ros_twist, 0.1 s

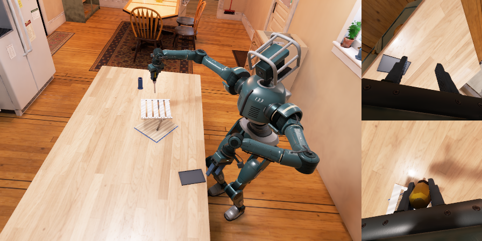R 448 -629 282, 2 -24 -97, -98 -20 3, 28. L 507 245 239, 41 0 -91, 91 5 41, 60. Base. Camera 1070 781 1180, -41 -65 -64, -88 47 9

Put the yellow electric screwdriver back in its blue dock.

right_twist: {linear: {x: -0.003, y: -0.022, z: -0.080}, angular: {x: -0.10, y: -0.09, z: -0.21}}
right_gripper: {position: 0.015}
left_twist: {linear: {x: 0.000, y: 0.000, z: 0.000}, angular: {x: 0.00, y: 0.00, z: 0.00}}
left_gripper: {position: 0.060}
cmd_vel: {linear: {x: 0.000, y: 0.000}, angular: {z: 0.00}}
